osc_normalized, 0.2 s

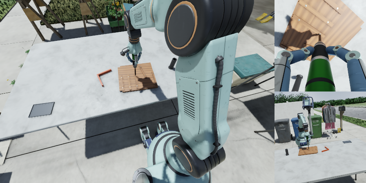R 520 92 183, 0 0 -100, 100 -1 0, 28, tips 0 -22 146, 19 11 146, -19 11 146. Base. Head -14 62. Camera 41 194 650, 46 -11 -88, -24 -97 0

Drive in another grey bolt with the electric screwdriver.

[-0.001, 0.004, -0.033, 0.000, 0.000, 0.000, 0.82, 0.000, 0.000, 0.000, 0.000, 0.000, 0.000, 0.000, 0.000, 0.000, 0.000, 0.000, 0.000, 0.000, 0.000]
